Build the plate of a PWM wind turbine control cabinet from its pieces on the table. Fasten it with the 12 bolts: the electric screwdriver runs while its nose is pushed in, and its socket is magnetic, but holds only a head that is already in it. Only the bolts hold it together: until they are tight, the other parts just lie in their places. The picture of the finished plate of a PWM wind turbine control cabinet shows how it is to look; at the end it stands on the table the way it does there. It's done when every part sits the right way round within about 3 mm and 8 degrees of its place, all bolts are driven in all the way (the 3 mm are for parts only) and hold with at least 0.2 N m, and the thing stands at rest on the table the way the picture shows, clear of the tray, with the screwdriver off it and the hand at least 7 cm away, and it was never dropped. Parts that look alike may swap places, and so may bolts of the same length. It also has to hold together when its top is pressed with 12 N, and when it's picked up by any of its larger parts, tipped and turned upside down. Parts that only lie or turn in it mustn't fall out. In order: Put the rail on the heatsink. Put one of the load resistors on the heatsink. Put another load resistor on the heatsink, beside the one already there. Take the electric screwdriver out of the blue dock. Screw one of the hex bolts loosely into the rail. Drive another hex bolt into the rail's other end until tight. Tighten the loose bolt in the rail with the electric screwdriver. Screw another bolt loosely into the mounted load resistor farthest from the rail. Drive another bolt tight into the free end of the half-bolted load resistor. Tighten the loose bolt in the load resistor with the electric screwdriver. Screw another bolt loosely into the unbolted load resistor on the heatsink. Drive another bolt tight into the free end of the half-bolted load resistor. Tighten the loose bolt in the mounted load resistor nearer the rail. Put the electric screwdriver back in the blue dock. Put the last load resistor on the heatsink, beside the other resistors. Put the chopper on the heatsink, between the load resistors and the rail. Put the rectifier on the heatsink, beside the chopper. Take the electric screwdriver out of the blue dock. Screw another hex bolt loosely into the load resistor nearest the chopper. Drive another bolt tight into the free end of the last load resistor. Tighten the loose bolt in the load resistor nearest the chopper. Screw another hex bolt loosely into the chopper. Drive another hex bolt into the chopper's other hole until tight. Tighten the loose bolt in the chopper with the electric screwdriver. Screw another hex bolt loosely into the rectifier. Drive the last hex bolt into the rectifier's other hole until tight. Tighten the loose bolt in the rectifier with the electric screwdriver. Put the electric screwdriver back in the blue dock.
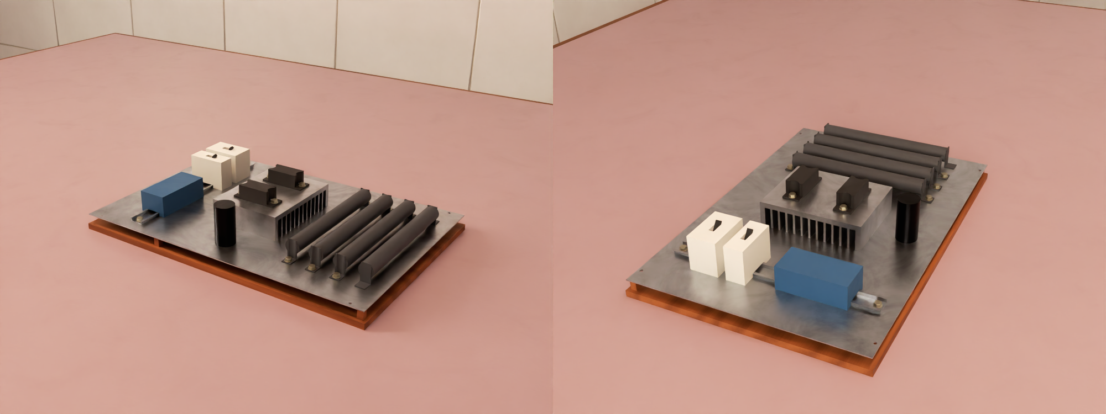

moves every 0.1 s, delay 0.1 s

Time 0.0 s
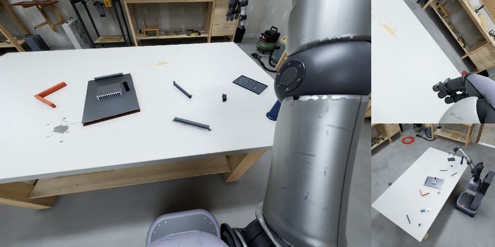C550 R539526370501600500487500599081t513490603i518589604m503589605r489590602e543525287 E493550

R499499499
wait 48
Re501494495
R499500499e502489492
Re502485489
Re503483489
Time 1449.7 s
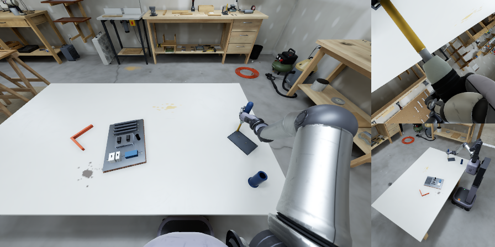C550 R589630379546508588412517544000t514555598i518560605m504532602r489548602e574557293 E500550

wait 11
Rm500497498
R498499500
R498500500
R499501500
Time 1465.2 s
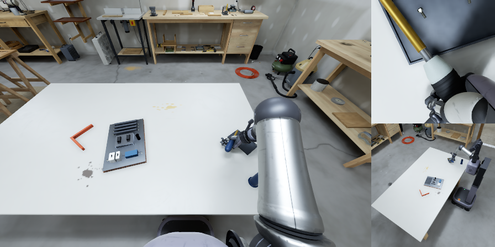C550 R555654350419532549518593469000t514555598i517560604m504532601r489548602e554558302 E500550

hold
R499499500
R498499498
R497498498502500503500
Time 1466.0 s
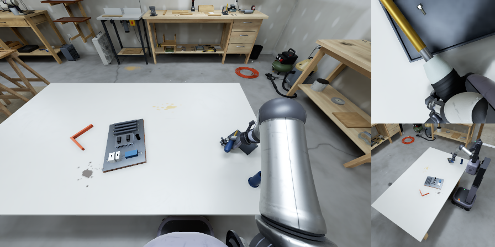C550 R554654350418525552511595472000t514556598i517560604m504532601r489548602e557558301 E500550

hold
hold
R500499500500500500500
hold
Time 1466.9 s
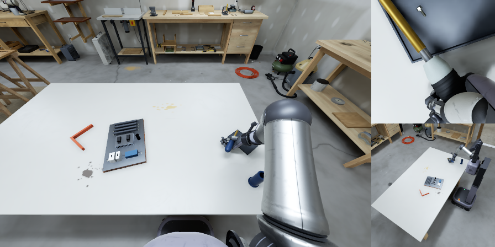C550 R555653351418520554507596475000t514555598i517560604m504532601r489548602e559559301 E500550

R497497498502501503500
R498495499506503509500
R500494500507504511500t501510494
R503496501
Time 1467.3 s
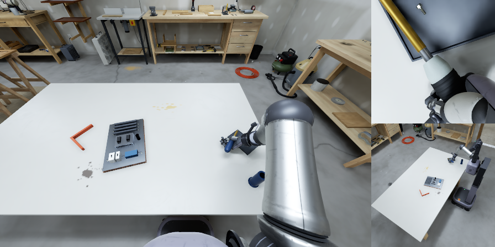C550 R554653350418516555504597477000t514556598i517560604m504532601r489548602e560559300 E500550

hold
R501498501
hold
hold
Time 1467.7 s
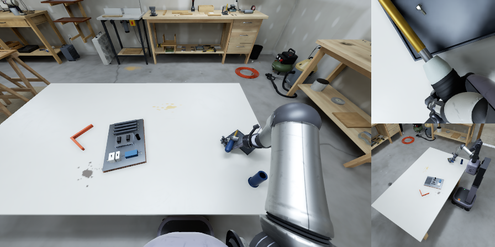C550 R555652351419508558496598481000t514555598i517560604m504532601r489548602e564560299 E500550

hold
R500499500t502511493
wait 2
R498499499t501510494
R497499498500500500500
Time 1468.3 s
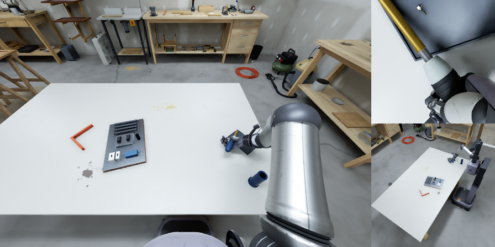C550 R555651351419508558496598481000t514556598i517560604m504532601r489548602e564560299 E500550

R497497498504502505500
R498496498507504510500
R501496499506504510500
R503496501
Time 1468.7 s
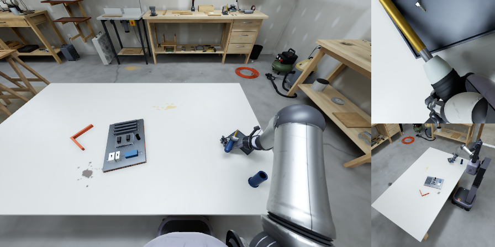C550 R555651351421500561489598486000t514555598i517560604m504532601r489548602e566561299 E500550

hold
hold
Rt502511494
hold
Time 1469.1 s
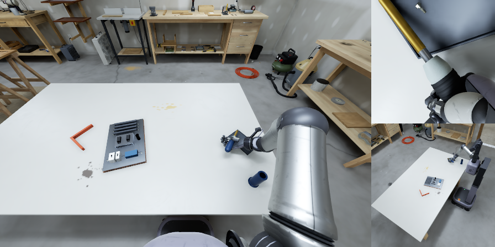C550 R556650351422496562485598488000t514555598i517560604m504532601r489548602e569562298 E500550

Rt502511493
Rt502514491i500493499m500497499r501496498
hold
R499499499t502511493
R498499498i499491498m500496498r500499500
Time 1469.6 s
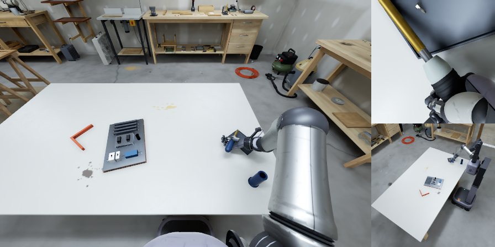C550 R556650351422496562485598488000t514556598i518560605m504533602r490544600e569562298 E500550

R497498498501501501500m501495497r500501501
R497496498504503507500
R499495499507505510500
R503496500506504509500m500497498
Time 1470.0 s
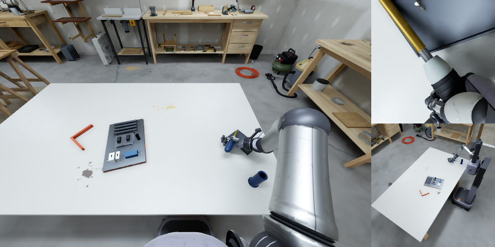C550 R555650351423492563482598491000t514556598i517560605m504531602r490545601e570562298 E500550

R504497501r500499500
hold
R501498501
Rr499501500
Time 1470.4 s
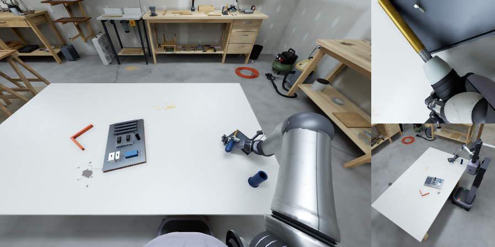C550 R556649351426484565475597496000t514556598i517560605m504531601r490544601e573565297 E500550

Rr499502501
hold
hold
Rt502510494
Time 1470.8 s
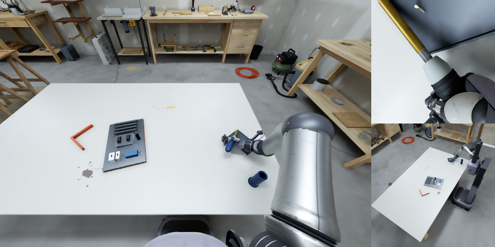C550 R557649352426484565475597496000t514556598i517560605m504531601r489546602e573565297 E500550

R499499499
R497499498i500492498
R497498497502501503500
R498496498505503509500r500500499
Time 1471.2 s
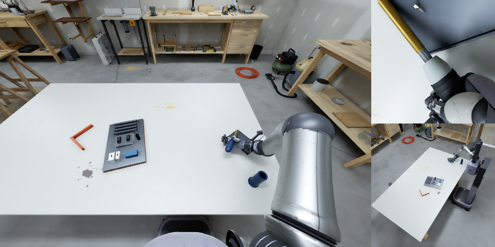C550 R556649351426484565475597496000t514555598i518560604m504531601r489546602e573565296 E500550

R500495499507504511500
R503496501r500499499
R503497501503502504500r501497499
hold
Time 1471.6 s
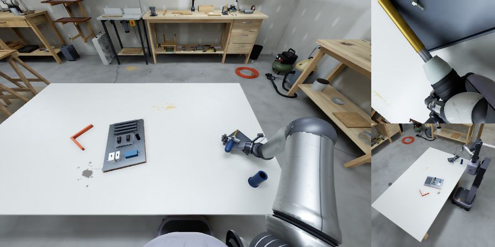C550 R557648351430473566466594503000t514555598i518560604m504532601r489546601e576568295 E500550

hold
R500499500r500501500
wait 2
Rr500499500
hold
R498499499
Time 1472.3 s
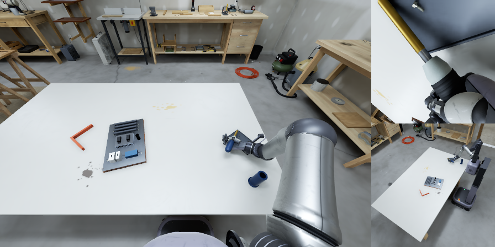C550 R557648351431472567465594503000t514555598i518560604m504532601r490544601e577569295 E500550

R496499498
R497497498502502504500r500501500
R499496498506504509500e513512494
R502496499507504510500
R504497501505503507500r500499500
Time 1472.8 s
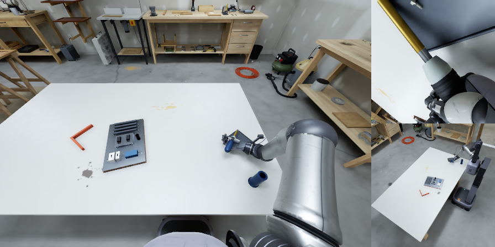C550 R557647351433468567462592506000t514555598i518560604m504532601r490545601e578570294 E500550

R504498501
hold
hold
Rr500501500
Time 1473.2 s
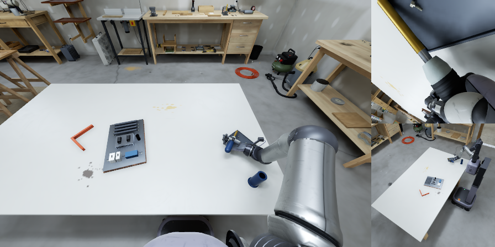C550 R558647351437461567456589511000t514555598i518560604m504532601r490544601e581573293 E500550

Rt503511493
hold
Rr500499500
Rt502510494
R498499500
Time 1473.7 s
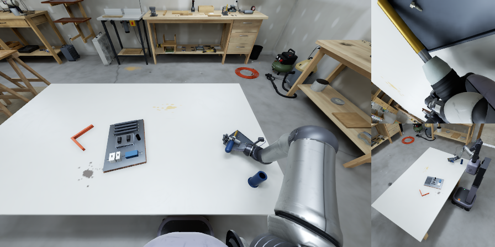C550 R558647351437461567456589511000t514556598i518560604m504532601r490545601e581573293 E500550

R497499499r500501500
R496498498
R497497498
R497497497498499498500r500499500
